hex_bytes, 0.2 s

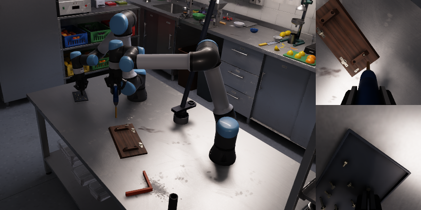R -490 1102 2064, 14 98 -10, 57 0 82, 2. L -198 859 1644, -1 100 -1, -96 0 28, 32. Camera 1892, 3 50 87, 100 -5 0

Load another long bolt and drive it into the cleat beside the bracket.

7FC8007E6800800800FED800800800800800800BC5
